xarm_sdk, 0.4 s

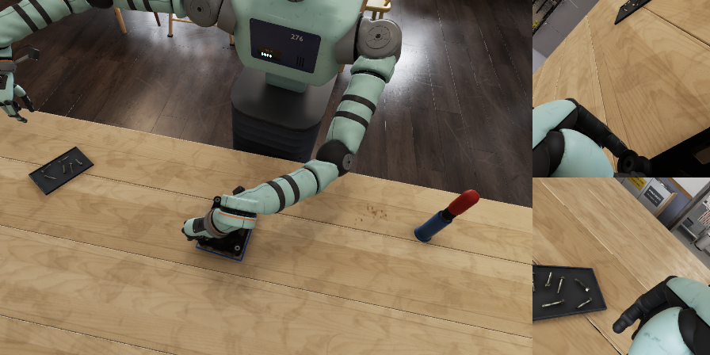R 464 -631 883, -3 12 -99, 97 26 0, 16, tips 13 19 105, 13 59 105, 5 36 62. L 607 -43 817, -1 0 -100, -34 94 0, 6, tips 13 -25 104, 13 -49 106, 6 -38 52. Base. Camera 846 158 1554, -53 -12 -84, -32 94 7
right.set_servo_cartesian([464.1, -630.7, 883.0, -179.9, -7.1, 104.9])
right.set_gripper_position(171)
right.move_thumb(12.7, 19.1, 104.5)
right.move_index(12.7, 59.4, 105.4)
right.move_middle(5.4, 36.4, 62.3)
left.set_servo_cartesian([606.6, -42.6, 817.1, 180.0, -0.3, -160.3])
left.set_gripper_position(60)
left.move_thumb(12.9, -25.2, 104.3)
left.move_index(13.2, -48.7, 105.8)
left.move_middle(5.5, -38.1, 52.5)
base.move(0.0, 0.0, 0.0)

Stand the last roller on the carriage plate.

right.set_servo_cartesian([464.2, -630.7, 882.9, -179.9, -7.1, 104.9])
right.move_thumb(12.8, 19.0, 104.5)
right.move_middle(5.4, 36.2, 62.7)
left.set_servo_cartesian([606.4, -44.5, 806.2, 179.9, -0.2, -160.4])
left.set_gripper_position(0)
left.move_thumb(13.8, -32.5, 102.4)
left.move_index(14.3, -41.3, 103.3)
left.move_middle(5.5, -38.2, 52.4)
base.move(0.0, -0.2, 0.0)
